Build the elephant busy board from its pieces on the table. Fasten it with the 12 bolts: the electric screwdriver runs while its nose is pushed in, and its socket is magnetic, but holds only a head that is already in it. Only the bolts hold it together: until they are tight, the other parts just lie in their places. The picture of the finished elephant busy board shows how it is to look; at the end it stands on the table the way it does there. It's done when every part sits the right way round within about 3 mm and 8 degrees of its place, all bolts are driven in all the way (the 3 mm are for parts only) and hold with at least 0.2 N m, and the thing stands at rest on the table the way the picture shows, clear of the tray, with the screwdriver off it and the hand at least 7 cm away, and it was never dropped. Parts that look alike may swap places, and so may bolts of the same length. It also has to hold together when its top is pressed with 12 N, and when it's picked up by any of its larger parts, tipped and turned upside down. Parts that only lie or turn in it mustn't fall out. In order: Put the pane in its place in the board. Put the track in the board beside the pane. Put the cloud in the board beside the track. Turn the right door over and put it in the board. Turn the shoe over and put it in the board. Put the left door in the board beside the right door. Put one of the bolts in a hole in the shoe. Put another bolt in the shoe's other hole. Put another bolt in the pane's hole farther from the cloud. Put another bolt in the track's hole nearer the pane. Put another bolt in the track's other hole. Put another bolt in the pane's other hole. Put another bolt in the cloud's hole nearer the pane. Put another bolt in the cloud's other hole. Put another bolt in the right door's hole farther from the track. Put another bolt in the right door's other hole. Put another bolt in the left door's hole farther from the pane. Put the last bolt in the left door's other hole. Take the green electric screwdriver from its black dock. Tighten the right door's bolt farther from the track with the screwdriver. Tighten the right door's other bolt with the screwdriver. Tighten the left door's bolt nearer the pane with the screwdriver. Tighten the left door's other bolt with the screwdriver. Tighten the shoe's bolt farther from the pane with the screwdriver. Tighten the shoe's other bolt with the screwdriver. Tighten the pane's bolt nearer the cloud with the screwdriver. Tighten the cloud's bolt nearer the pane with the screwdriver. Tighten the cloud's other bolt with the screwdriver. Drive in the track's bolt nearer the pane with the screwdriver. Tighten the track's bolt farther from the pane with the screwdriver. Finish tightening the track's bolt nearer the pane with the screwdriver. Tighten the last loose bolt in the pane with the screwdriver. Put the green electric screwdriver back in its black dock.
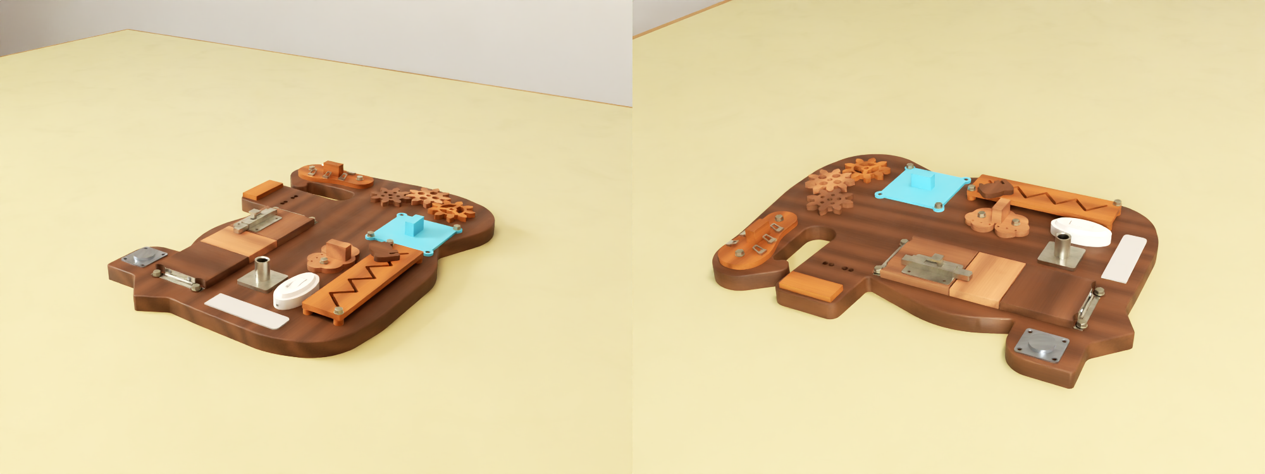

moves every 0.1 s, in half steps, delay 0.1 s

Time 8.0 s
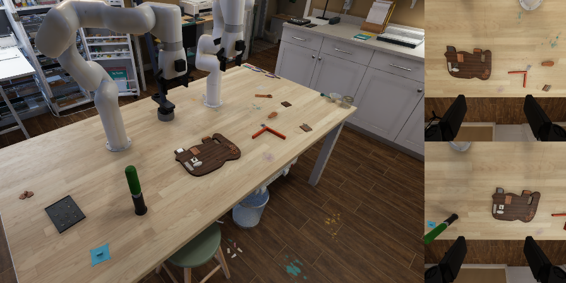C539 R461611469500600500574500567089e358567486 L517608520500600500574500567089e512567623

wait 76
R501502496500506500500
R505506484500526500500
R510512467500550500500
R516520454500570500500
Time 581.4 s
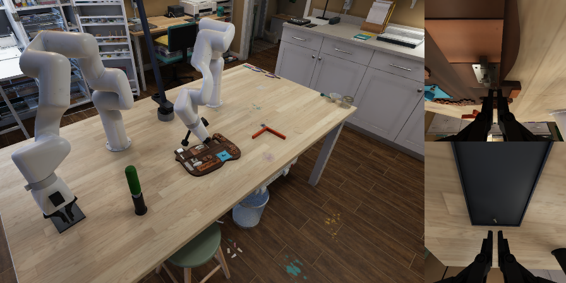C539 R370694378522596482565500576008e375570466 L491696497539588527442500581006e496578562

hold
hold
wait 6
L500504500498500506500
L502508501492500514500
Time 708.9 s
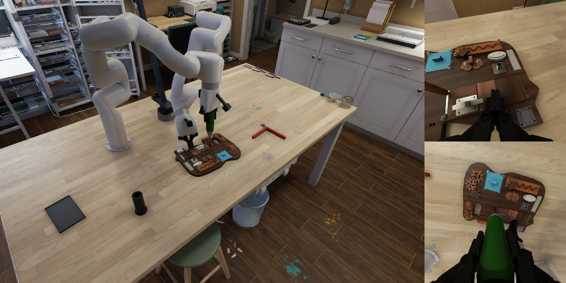C539 R495656488500600499436499423037e392565494 L473696483530564429408500461000e491573571

hold
R498506499
R498506499500500500500
hold
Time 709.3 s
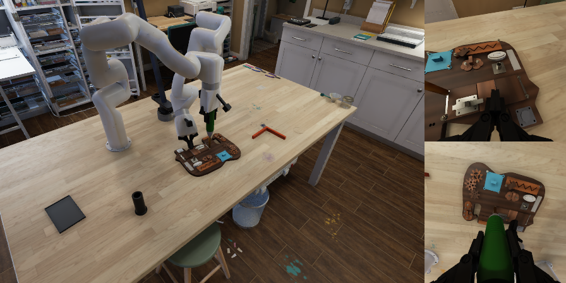C539 R495656488500600499436499423037e392565494 L473696483530564429408500461000e491573571

R500506500
R500508500
hold
hold
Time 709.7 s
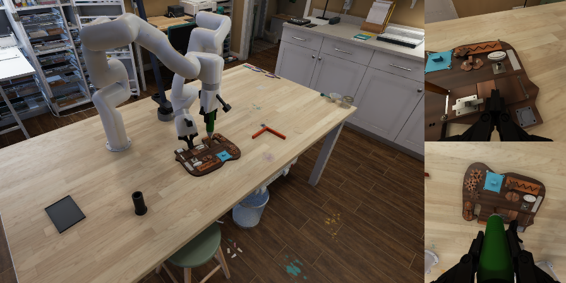C539 R496657487500600499436499423037e393565493 L473696483530564429408500461000e491573571

hold
R500504500
R500506500
hold
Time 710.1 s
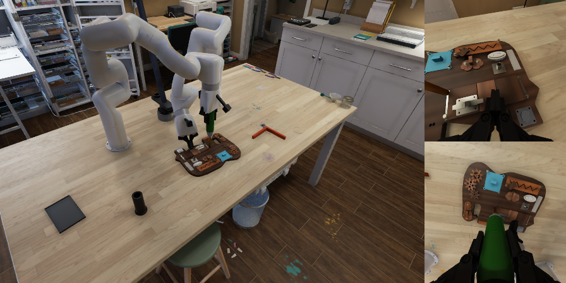C539 R495657487500600499436499423037e393565493 L473696483530564429408500461000e491573571

R499506502
hold
hold
R500506500
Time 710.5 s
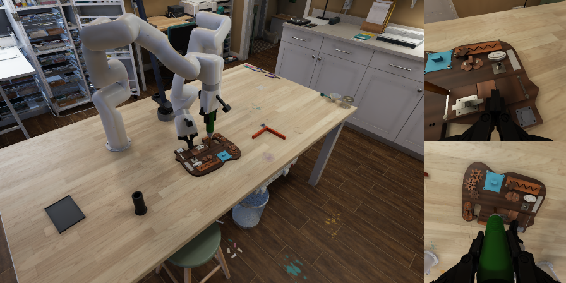C539 R495657488501600499436499423037e393565493 L473696483530564429408500461000e491573571

hold
hold
R500506500
hold
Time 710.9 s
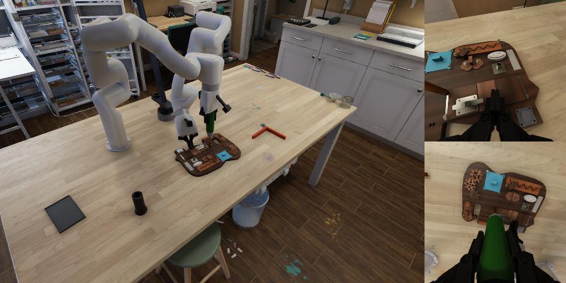C539 R495658488500600499436499423037e393565493 L473696483530564429408500461000e491573571

hold
R500506500
hold
R500508500
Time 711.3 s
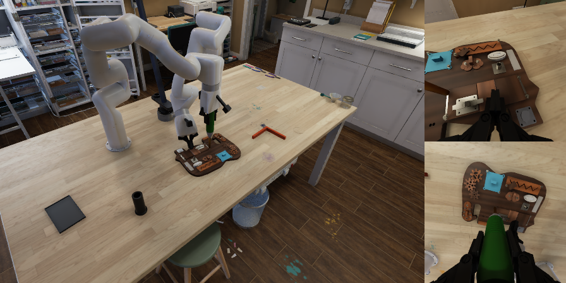C539 R496658488500600499436499423037e393565493 L473696483530564429408500461000e491573571

hold
hold
hold
hold
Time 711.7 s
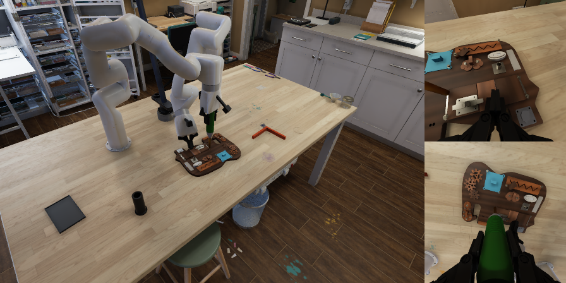C539 R496658488500600499436499423037e393565493 L473696483530564429408500461000e491573571

hold
hold
R497508500
hold
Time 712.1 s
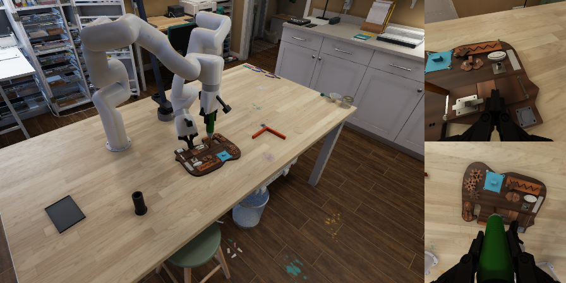C539 R495658488501600499436499423037e393565493 L473696483530564429408500461000e491573571

R500506500
hold
R500506500
hold
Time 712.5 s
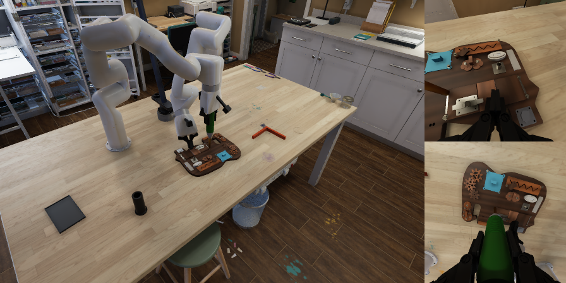C539 R495658488500600499436499423037e393565493 L473696483530564429408500461000e491573571

hold
R500508500
hold
hold
hold
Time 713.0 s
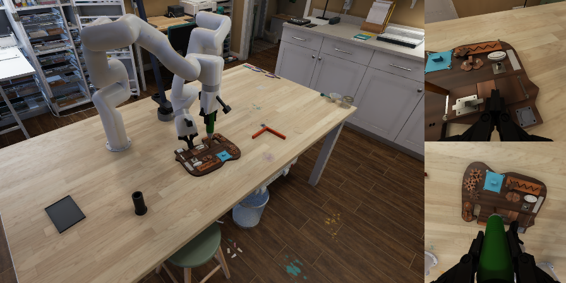C539 R496658488500600499436499423037e393565493 L473696483530564429408500461000e491573571

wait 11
R498500499
R498492499
R500486500
R500484500
R502482501
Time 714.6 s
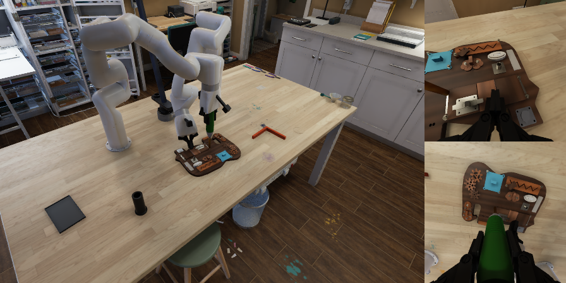C539 R495657487501600499436500423037e392565494 L473696483530564429408500461000e491573571

hold
hold
hold
R503494500
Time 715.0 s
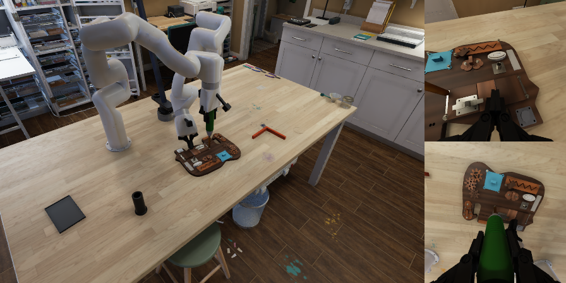C539 R495656488500600499436499423037e392565494 L473696483530564429408500461000e491573571

hold
hold
hold
hold
hold
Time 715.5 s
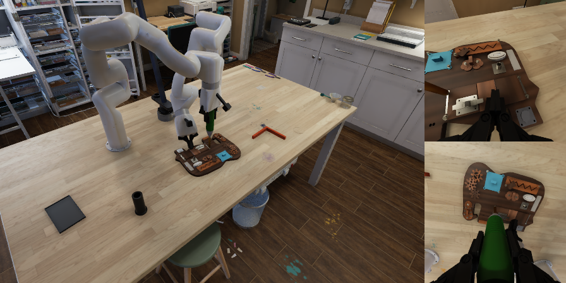C539 R495656488500600499436499423037e392565494 L473696483530564429408500461000e491573571

hold
hold
hold
hold
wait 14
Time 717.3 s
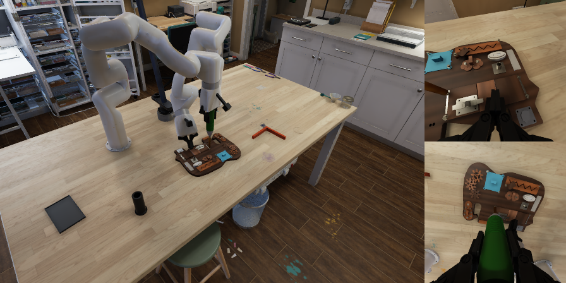C539 R495656488500600499436499423037e392565494 L473696483530564429408500461000e491573571

hold
hold
hold
hold
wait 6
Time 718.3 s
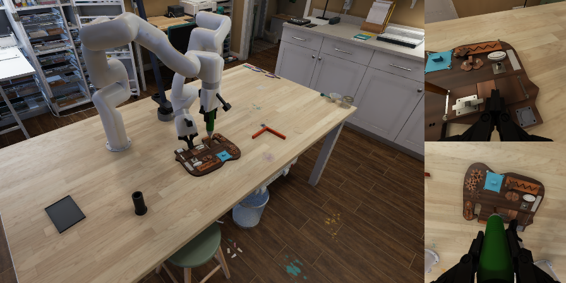C539 R495656488500600499436499423037e392565494 L473696483530564429408500461000e491573571

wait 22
R500492500
R496478505
R492466514
R479466529
R472480539
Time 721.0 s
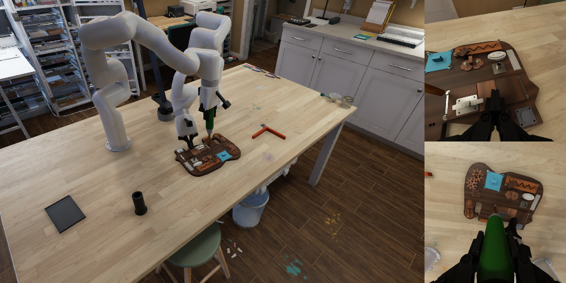C539 R494651489501600499436500423037e389565496 L473696483530564429408500461000e491573571

R478492531
R486500517
R494500508
R496502505
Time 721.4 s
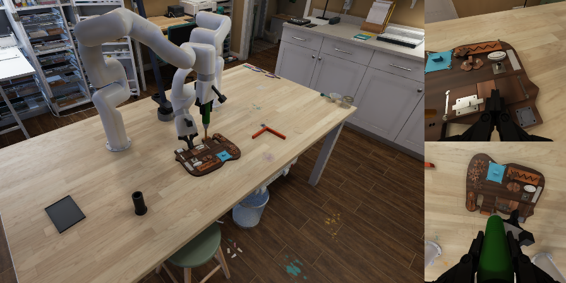C539 R490650495500600499436499423037e385564498 L473696483530564429408500461000e491573571

R498500503 L500518503
R497500500
R499498502
R499498502
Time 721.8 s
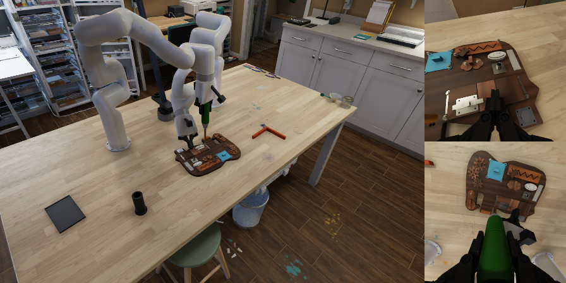C539 R489651495500600499436499423037e385564499 L473696483530564429408500461000e491573571

hold
hold
hold
hold
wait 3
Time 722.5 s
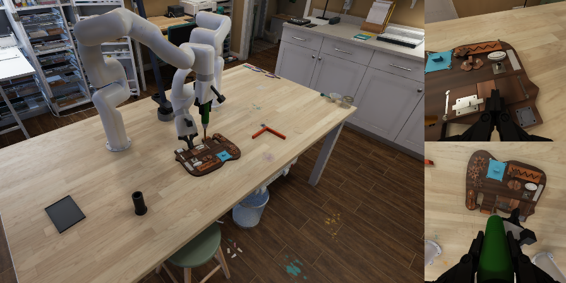C539 R489651496500600499436499423037e385564499 L473696483530564429408500461000e491573571

hold
hold
hold
hold
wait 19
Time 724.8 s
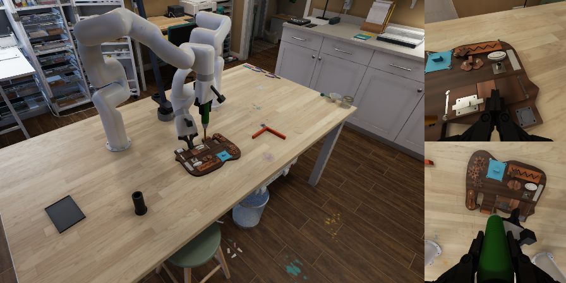C539 R489651496500600499436499423037e385564499 L473696483530564429408500461000e491573571

hold
hold
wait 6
R500504500
R500522500
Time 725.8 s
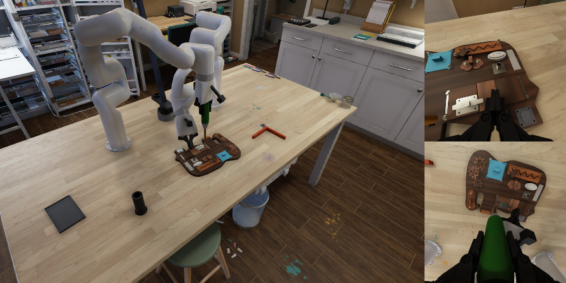C539 R489651496500600499436499423037e385564499 L473696483530564429408500461000e491573571

R497536500
R496528502
R500508503
hold
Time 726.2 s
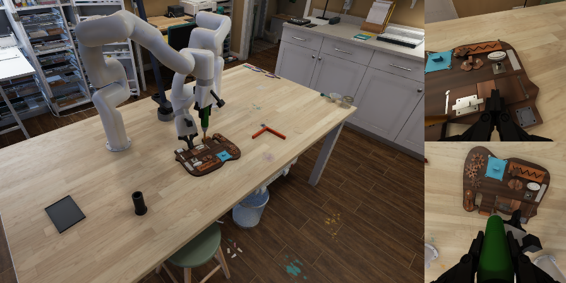C539 R489656496501600499436499423037e386564498 L473696483530564429408500461000e491573571

R498502499
hold
hold
hold
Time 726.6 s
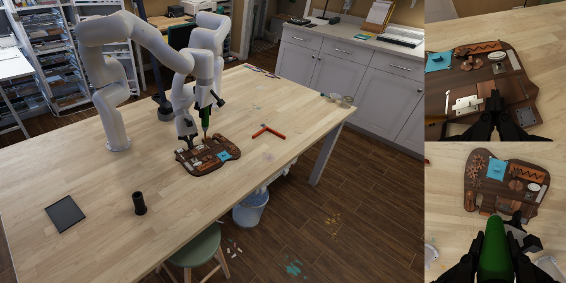C539 R489656496501600499436500423037e386564498 L473696483530564429408500461000e491573571

R500502500
R503504500
hold
R503502500
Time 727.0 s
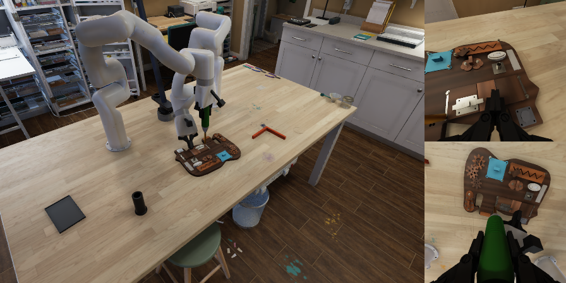C539 R490656496500600499436499423037e387564498 L473696483530564429408500461000e491573571

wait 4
R500502500
R500504500
R500506500
hold
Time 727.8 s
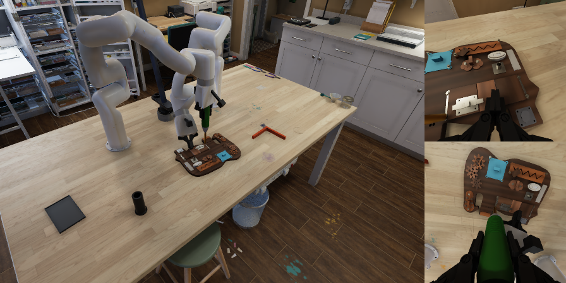C539 R490656496500600499436499423037e387564497 L473696483530564429408500461000e491573571

R500506500
hold
R500506500
hold
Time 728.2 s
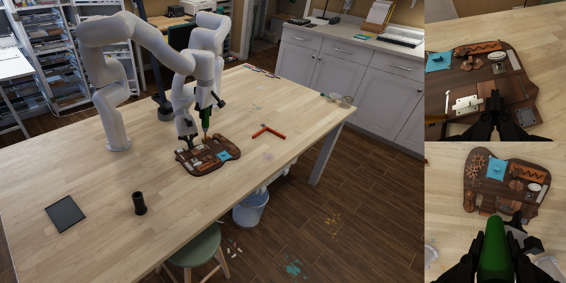C539 R490657496500600499436499423037e387564497 L473696483530564429408500461000e491573571

R500506500
hold
R500506500
R500506500
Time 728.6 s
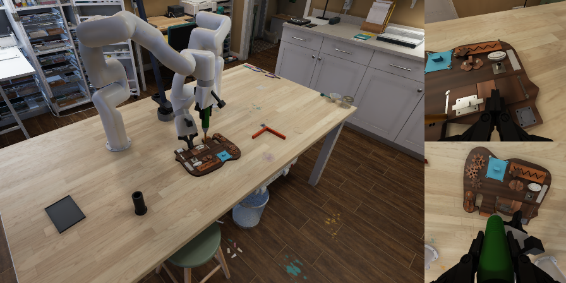C539 R490657496500600499436499423037e387564497 L473696483530564429408500461000e491573571

R500506500
R500506500
R500508500
hold
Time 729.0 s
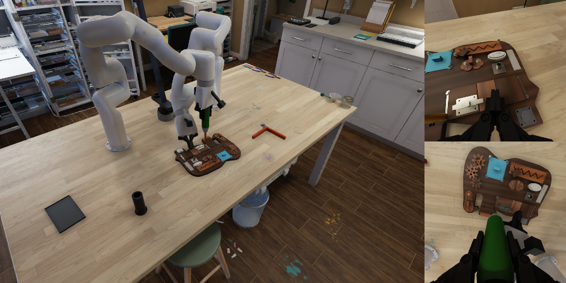C539 R490657496500600499436499423037e388564497 L473696483530564429408500461000e491573571

hold
hold
R500506500
hold
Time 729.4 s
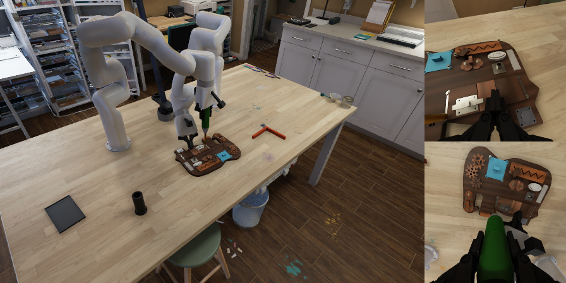C539 R490657496500600499436499423037e388564497 L473696483530564429408500461000e491573571

R500508500
hold
hold
hold
